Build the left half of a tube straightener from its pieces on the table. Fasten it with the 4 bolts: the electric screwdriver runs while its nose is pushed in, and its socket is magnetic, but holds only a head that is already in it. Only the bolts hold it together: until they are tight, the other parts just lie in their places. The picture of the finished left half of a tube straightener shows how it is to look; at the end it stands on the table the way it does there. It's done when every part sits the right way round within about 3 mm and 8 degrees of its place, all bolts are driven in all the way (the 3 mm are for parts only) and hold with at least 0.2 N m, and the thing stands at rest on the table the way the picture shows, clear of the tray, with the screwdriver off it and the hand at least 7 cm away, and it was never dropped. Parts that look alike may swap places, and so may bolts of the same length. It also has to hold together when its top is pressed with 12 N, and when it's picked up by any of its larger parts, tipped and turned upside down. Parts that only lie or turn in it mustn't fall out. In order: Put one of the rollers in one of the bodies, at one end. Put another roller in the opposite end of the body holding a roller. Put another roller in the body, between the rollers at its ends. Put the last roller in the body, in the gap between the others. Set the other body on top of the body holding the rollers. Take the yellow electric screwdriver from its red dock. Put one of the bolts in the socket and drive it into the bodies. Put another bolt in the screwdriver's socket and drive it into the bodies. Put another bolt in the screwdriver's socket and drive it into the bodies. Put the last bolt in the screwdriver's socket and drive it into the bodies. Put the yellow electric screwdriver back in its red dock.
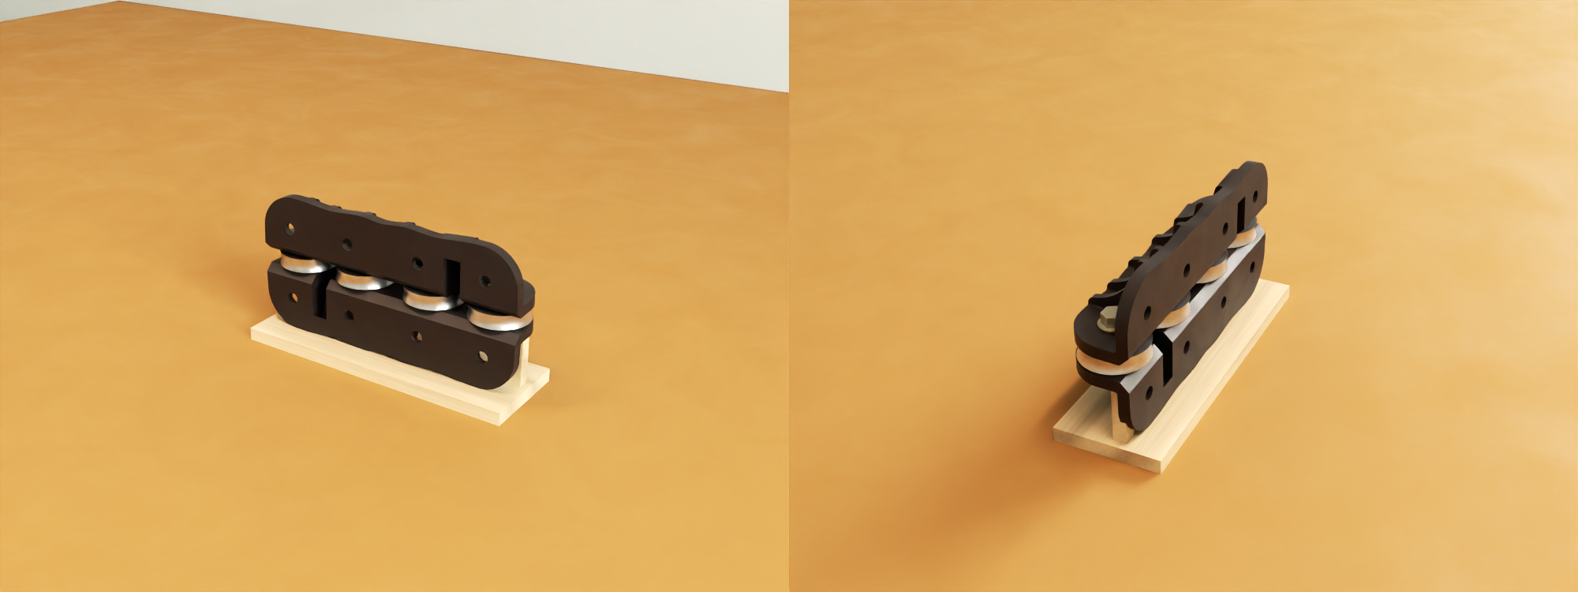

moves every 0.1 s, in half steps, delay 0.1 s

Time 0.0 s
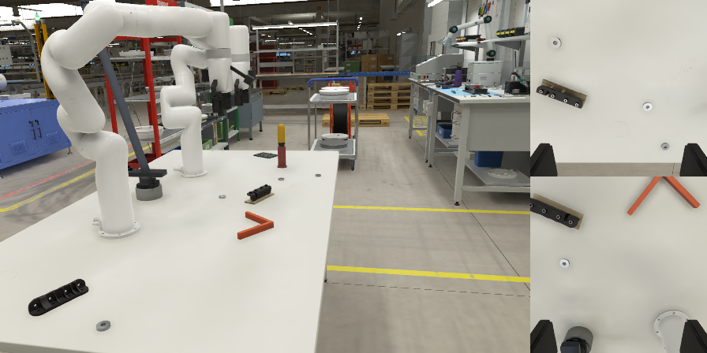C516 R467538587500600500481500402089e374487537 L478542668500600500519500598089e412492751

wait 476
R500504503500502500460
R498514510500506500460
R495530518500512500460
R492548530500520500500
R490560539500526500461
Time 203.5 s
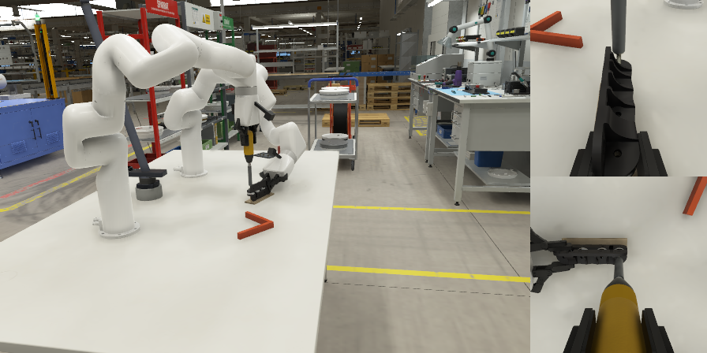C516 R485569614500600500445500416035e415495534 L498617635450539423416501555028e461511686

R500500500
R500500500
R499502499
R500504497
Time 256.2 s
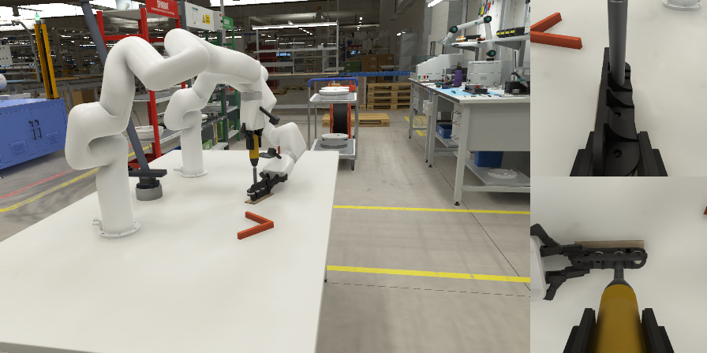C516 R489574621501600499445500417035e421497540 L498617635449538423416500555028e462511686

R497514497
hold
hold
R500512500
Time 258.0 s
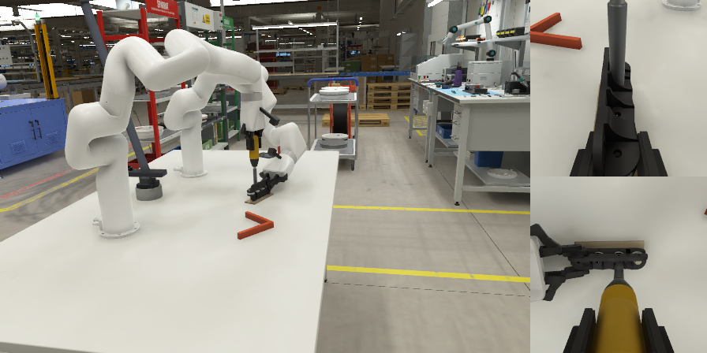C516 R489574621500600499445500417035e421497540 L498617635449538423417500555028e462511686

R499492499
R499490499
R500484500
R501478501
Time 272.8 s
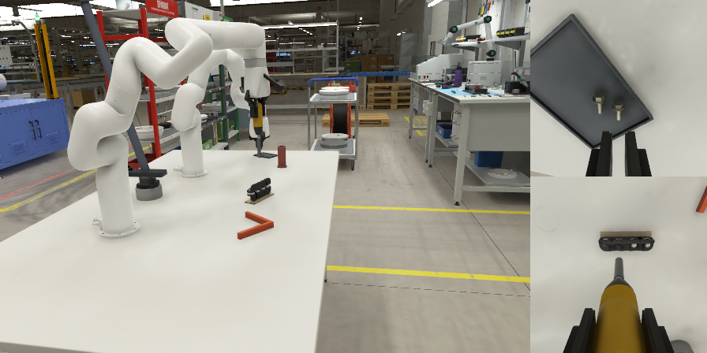C516 R494547628501600500445500417035e424497549 L489613805497599514402500479010e447492723

L497518500506476503500
L496520501508472503500
L499522501507480502500
L496524504504486502500
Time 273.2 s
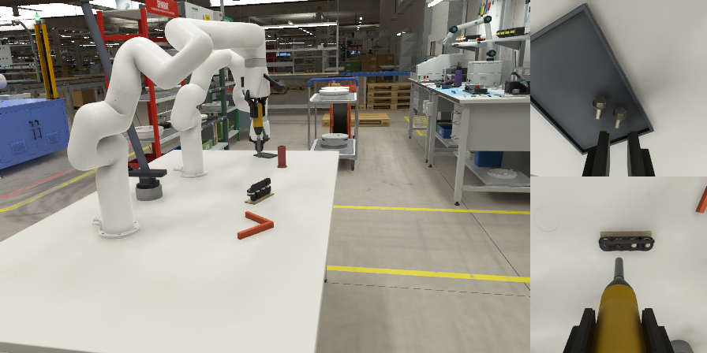C516 R494547628501600500445500417035e424497549 L488617805493598518407500462014e452495721

L497520506
L501516501
hold
L500502500
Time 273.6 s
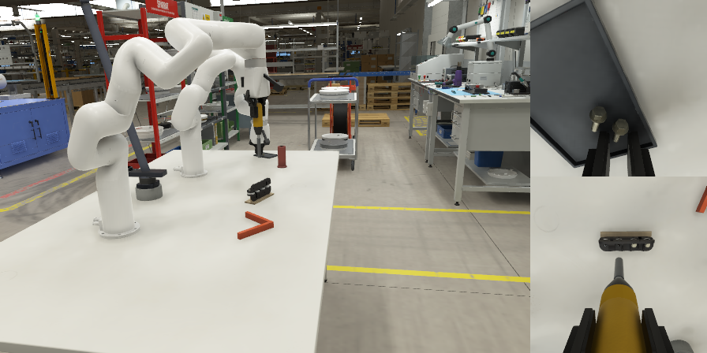C516 R494547628501600500445500417035e424497549 L488621805491598519409500458014e456497722

L500500500501500499486
hold
hold
hold
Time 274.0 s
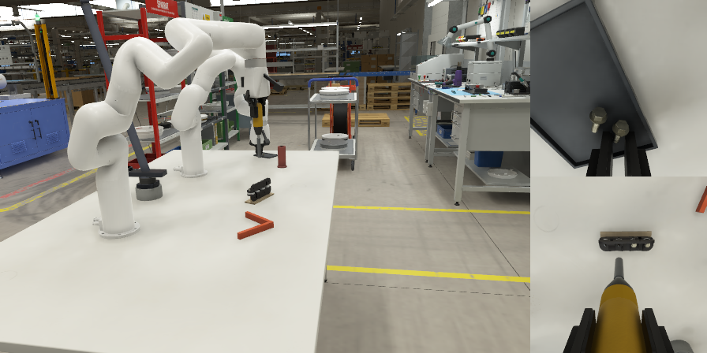C516 R494547628501600500445500417035e424497549 L488621805492598519409501458005e456497722

hold
hold
hold
hold
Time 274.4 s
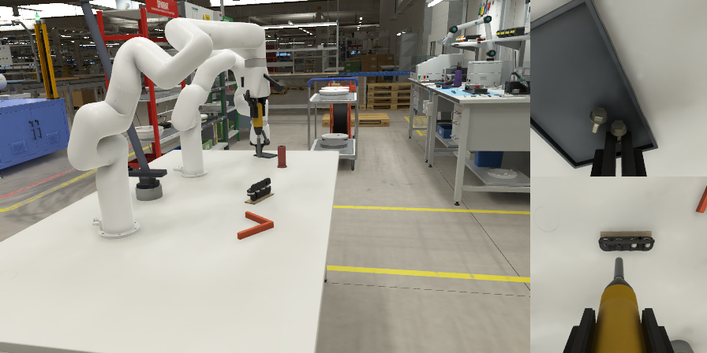C516 R494547628501600500445500417035e424497549 L488621805492598519409501458004e456497722

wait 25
L500496500
L500482500
L499464499e479486484
L500440494499502501500
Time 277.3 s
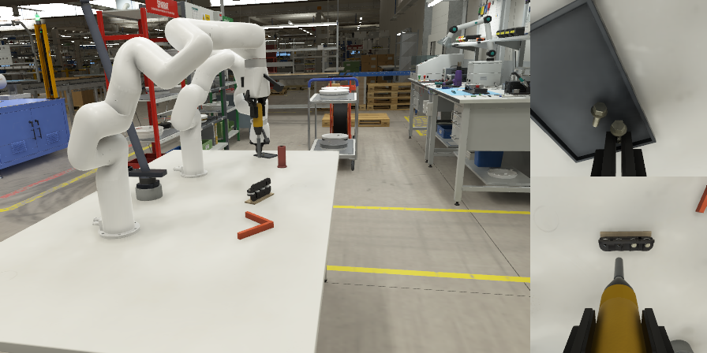C516 R494547628501600500445500417035e424497549 L488618805492598520409501458004e455496721

L501424480494504503500
L504428455487506507500
L506448422481510512500e432472490
L510468403478516515500
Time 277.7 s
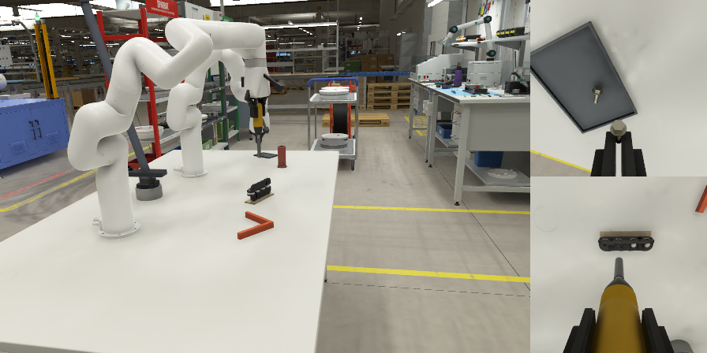C516 R494547628500600500445500417035e424497549 L488604798491599514407497462004e442490718

L508478393474516513500e442482514
L507484391473516512500
L510486388473518512500
L508486390473516512500e453498553
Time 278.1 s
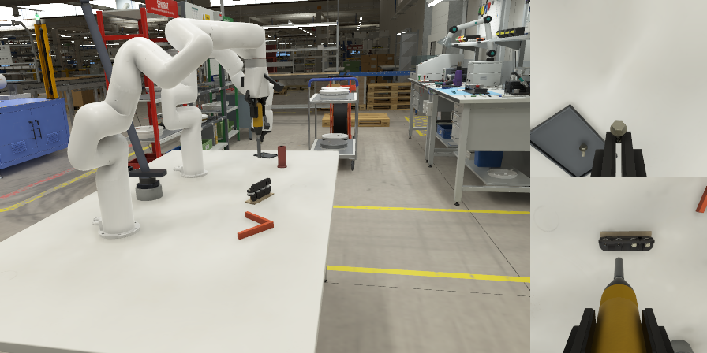C516 R494547628501600500445500417035e424497549 L490600776483599499404483475004e429486721

L508484390474516511500
L507482391473518509500
L507482394472516508500
L510484391472516508500
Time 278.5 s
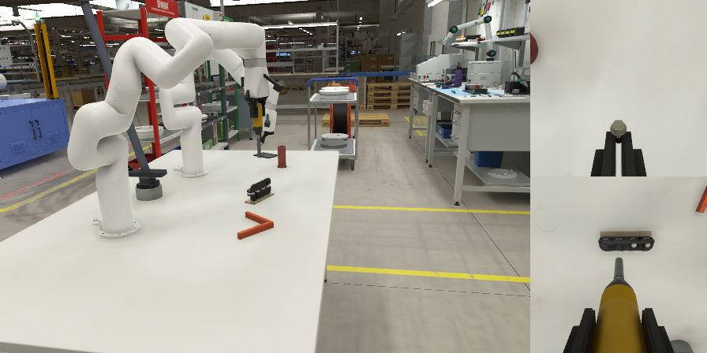C516 R494547628501600500445500417035e424497549 L492597754475595483404473492004e421486730

L511484390470516506500
L510486391472516505500
L510484391472514505500
L513484389470514503500e536504439
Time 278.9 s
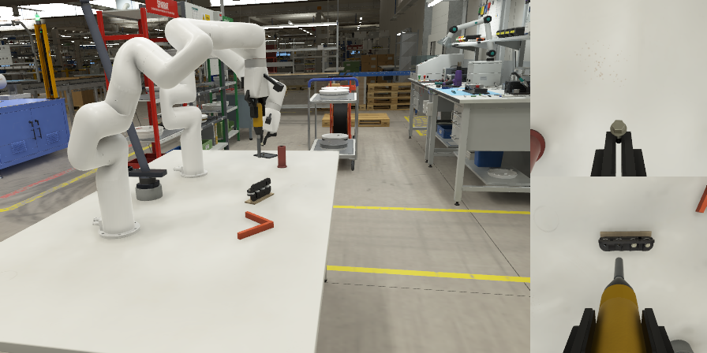C516 R494547628501600500445500417035e424497549 L494594731468589467405469508004e425485724

L513484389470514503500
L510488391470514503500
L508488393469514502500
L508490390467512501500
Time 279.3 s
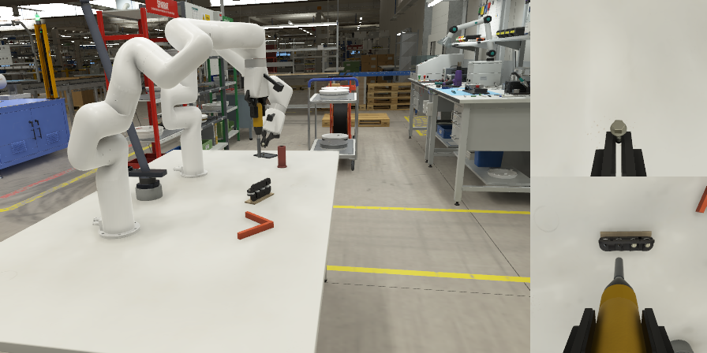C516 R494547628501600500445500417035e424497549 L497591708462580454408471525004e432487713

L511492390467510501500
L511494393469510502500
L513494391469512499500e535522453
L511500393469510499500
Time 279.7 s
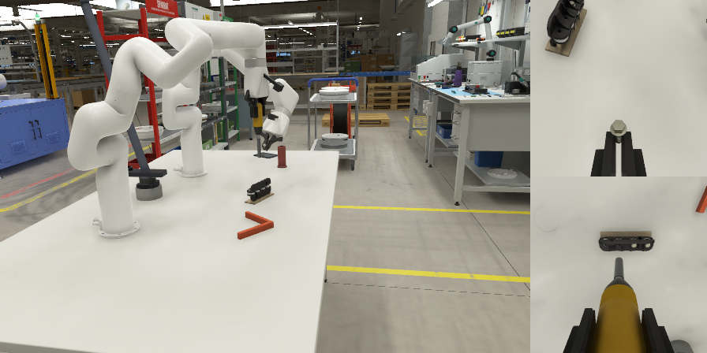C516 R494547628501600500445500417035e424497549 L499589685457568441411477539004e438489705

L510506388468510498500
L511512396469508499500
L510516397469506499500
L504524397470506498500e535534458
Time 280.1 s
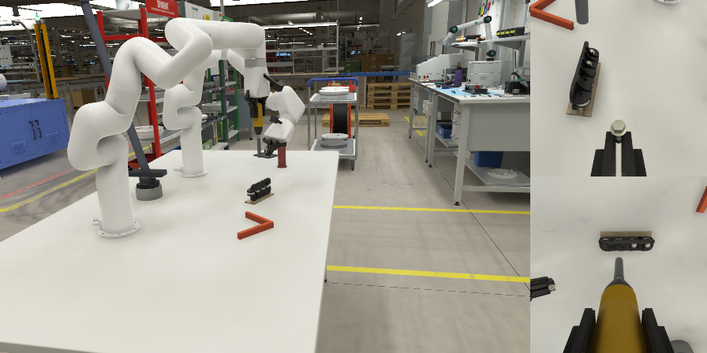C516 R494547628501600500445500417035e424497549 L502591662452554431414488550004e445495696

L502528404472504496500
L492524414479502498500
L484518425486500500500
L480512439493500498500
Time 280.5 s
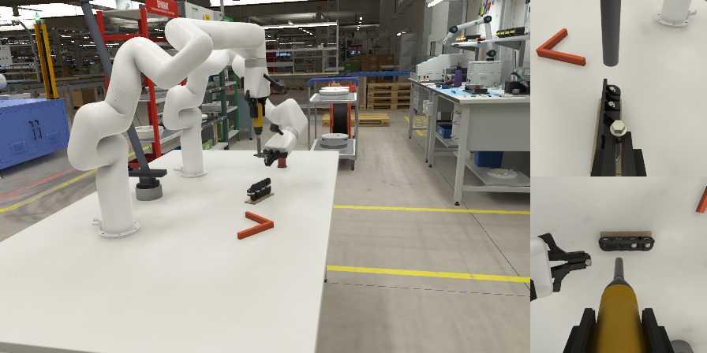C516 R494547628501600500445500417035e424497549 L501596642450542424416498554004e451501688

L477512447496500498500e486502483
L478506460
L484504474
L492500488
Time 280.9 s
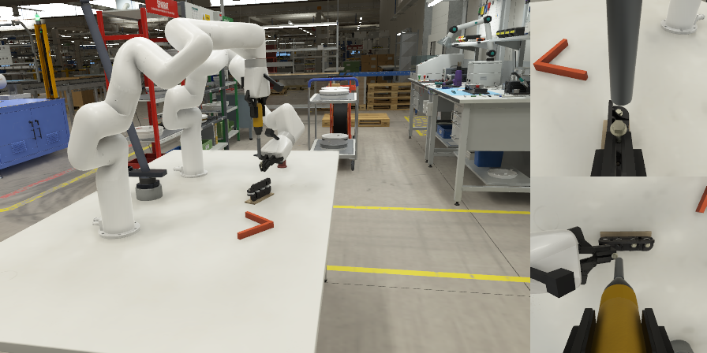C516 R494547628501600500445500417035e424497549 L497598632451540423416500554004e449502685

hold
hold
hold
hold
hold
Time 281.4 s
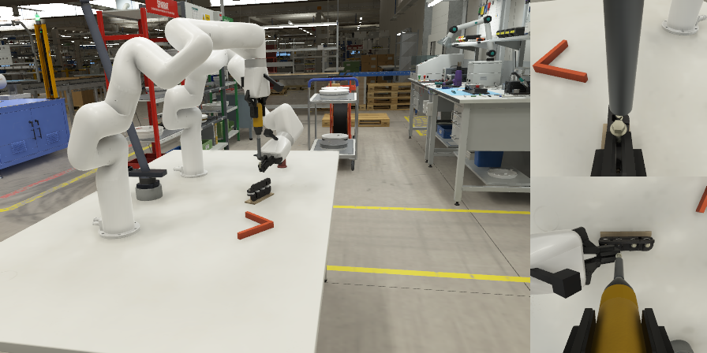C516 R494547628501600500445500417035e424497549 L496598631451540423416500554004e448501685

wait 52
R500500500
R501510501
R501520501
R501520499
R501512499
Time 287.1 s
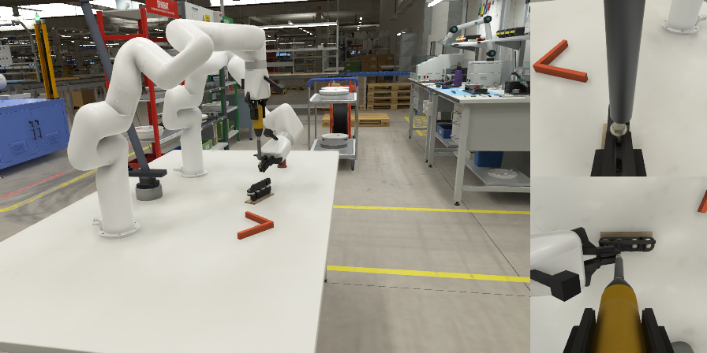C516 R494549628500600500445500417035e424497549 L496598631451540423416500554004e448501685

R501508499
R501506499
R501506499
R500508500
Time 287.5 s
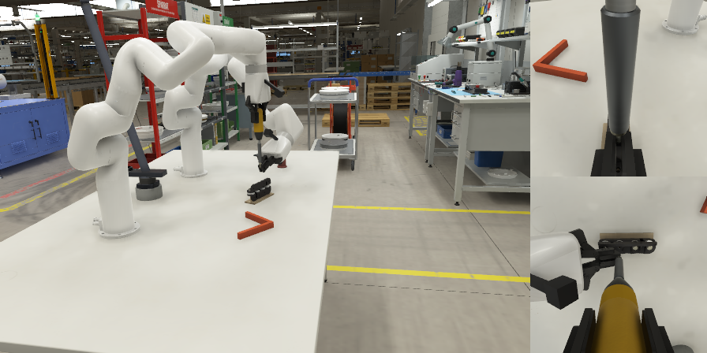C516 R494551628501600500445500417035e424497548 L496598631451540423416500554004e448501685

R499508499
R499508499
R499508499 L501494499
hold
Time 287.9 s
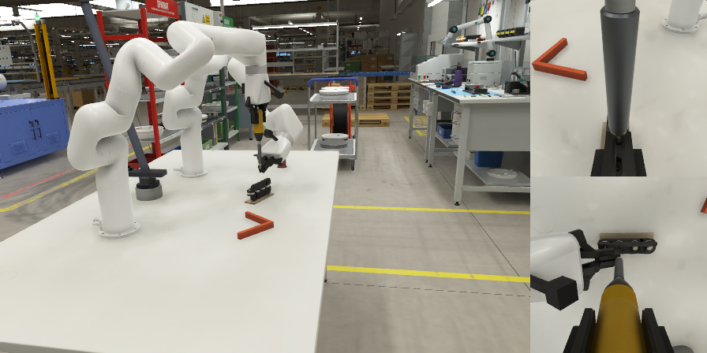C516 R494552628500600500445500417035e424497547 L496598631451541423416500554004e448501685

R500508500
hold
R500508500
R500508500
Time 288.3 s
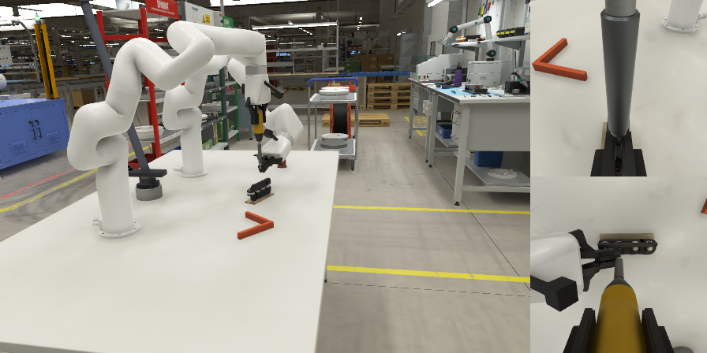C516 R494553628501600500445500417035e424497547 L496598631451541423416500554004e448501685

hold
hold
hold
hold
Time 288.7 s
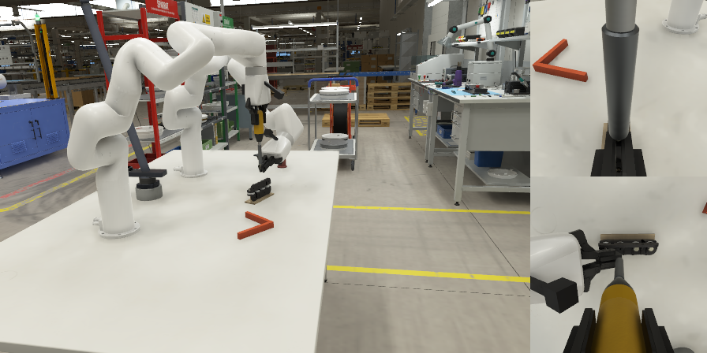C516 R494553628501600500445501417035e424497547 L496598631451541423416500554004e448501685

hold
hold
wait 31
L500498500499500501538
R499500499
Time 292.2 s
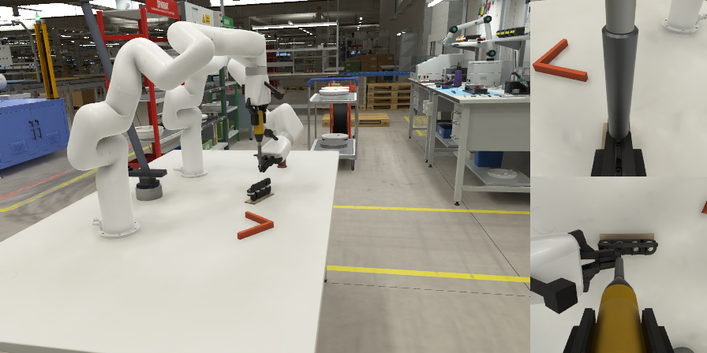C516 R494553628501600500445501417035e424497547 L496598631451541423416500554004e448501685

R499496499
R500492500
hold
L504504507
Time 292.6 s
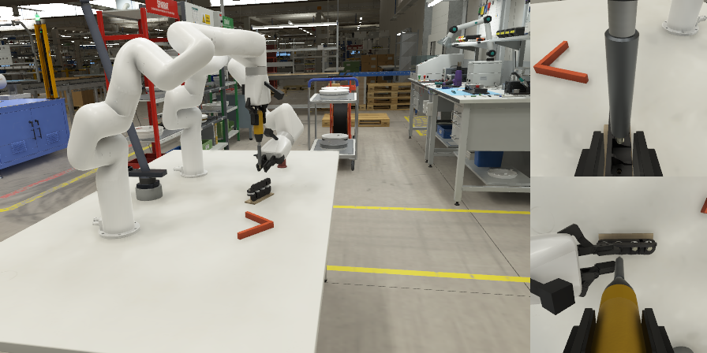C516 R494553628500600500445500417035e424497547 L496597631451540423416500554027e448501685

L511506517
R500504500 L516522523
R500516500 L514544520500502500500
R500526500 L507558513499504501500
